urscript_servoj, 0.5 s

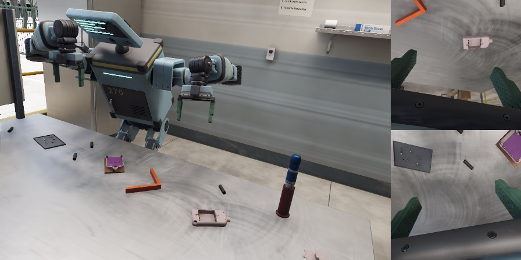R joints 135 11 -73 81 -78 111 -106, 498 -22 327, 0 0 -100, 0 100 0, 110. L joints 30 100 15 106 88 -77 21, 494 536 273, 47 12 -87, -7 99 11, 110. Torso joints 355. Base. Camera 1460 835 603, -90 -27 -35, -32 94 10
servoj([2.3648, 0.1942, -1.2800, 1.4128, -1.3602, 1.9380, -1.8465]) # right
rq_move(0) # right
servoj([0.5296, 1.7404, 0.2610, 1.8522, 1.5279, -1.3418, 0.3735]) # left
rq_move(0) # left
set_torso([0.355])
set_base([0.000, 0.000, 0.0000])

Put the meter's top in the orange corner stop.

servoj([2.3726, 0.1922, -1.2768, 1.4085, -1.3574, 1.9431, -1.8466]) # right
servoj([0.5377, 1.3971, 0.2728, 1.8805, 1.0724, -0.9124, 0.2215]) # left
rq_move(7) # left
set_torso([0.352])
